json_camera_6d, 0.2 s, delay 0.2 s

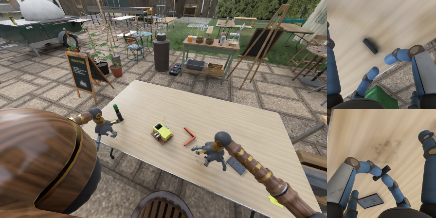R 316 356 789, 0 70 72, 59 -58 56, 7, tips 0 -13 163, 115 0 177, 0 14 163, -116 0 177. L -456 227 938, 0 70 72, 95 22 -22, 25, tips 0 23 163, 144 0 160, 0 -22 163, -146 0 158. Base. Head 23 46. Camera 1639, 0 -70 -72
{"right": {"position": [0.316, 0.356, 0.789], "rotation": [-0.806, -0.423, 0.414, 0.591, -0.580, 0.560], "gripper": 0.007, "thumb": [0.000, -0.013, 0.163], "index": [0.115, 0.000, 0.177], "middle": [0.000, 0.014, 0.163], "ring": [-0.116, 0.000, 0.177]}, "left": {"position": [-0.456, 0.227, 0.938], "rotation": [0.310, -0.682, 0.662, 0.951, 0.222, -0.216], "gripper": 0.025, "thumb": [0.000, 0.023, 0.163], "index": [0.144, 0.000, 0.160], "middle": [0.000, -0.022, 0.163], "ring": [-0.146, 0.000, 0.158]}, "base": [0.000, 0.000, 0.000], "head": [0.394, 0.799]}

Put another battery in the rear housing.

{"right": {"position": [0.259, 0.288, 0.779], "rotation": [-0.874, -0.347, 0.340, 0.486, -0.635, 0.600], "gripper": 0.000, "thumb": [0.000, -0.007, 0.159], "index": [0.115, 0.000, 0.177], "middle": [0.000, 0.005, 0.157], "ring": [-0.116, 0.000, 0.177]}, "left": {"position": [-0.457, 0.227, 0.938], "rotation": [0.310, -0.682, 0.662, 0.951, 0.222, -0.217], "gripper": 0.025, "thumb": [0.000, 0.023, 0.163], "index": [0.147, 0.000, 0.157], "middle": [0.000, -0.022, 0.163], "ring": [-0.146, 0.000, 0.158]}, "base": [0.000, 0.000, 0.000], "head": [0.392, 0.799]}
